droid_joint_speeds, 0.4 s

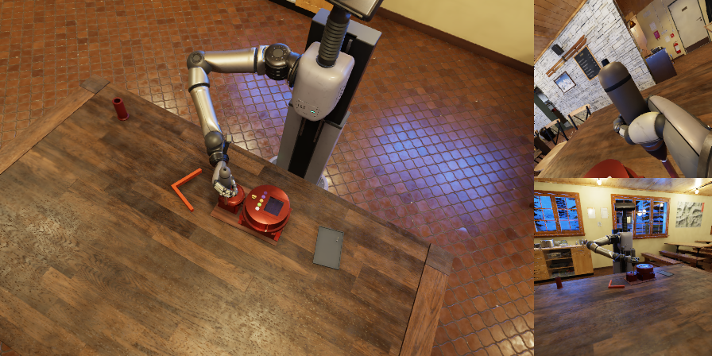R joints 73 68 83 114 101 -14 -120, 518 -57 214, 16 98 -13, 99 -16 1, 0, tips 13 41 101, 17 46 104, 4 43 102, -10 42 100. Torso joints 753. Base. Camera 975 199 1168, -49 -17 -85, -48 87 10

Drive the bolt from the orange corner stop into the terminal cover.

[0.00, 0.01, 0.00, 0.01, -0.01, 0.00, 0.00, 1.00, 0.000, 0.000, 0.000, 0.000, 0.000, 0.000, 0.000, 0.000, 0.000, 0.000, 0.000, 0.000, 0.000, 0.000, 0.000, 0.000]
